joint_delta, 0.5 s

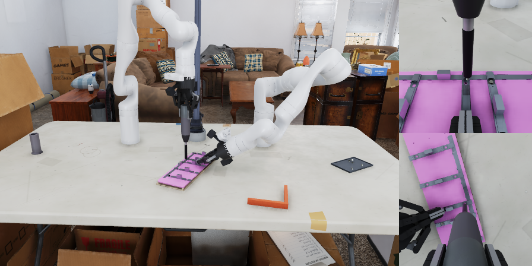R joints 40 19 -11 98 3 63 -90, 333 -23 235, -1 0 -100, -62 -78 1, 38. L joints -24 70 -46 112 -22 31 130, 365 44 41, -33 -78 -53, -92 39 0, 0. Camera 1581 91 585, -94 -4 -33, -5 100 0

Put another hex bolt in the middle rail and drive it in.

R498502501505500493501490 L503501505500502493500500
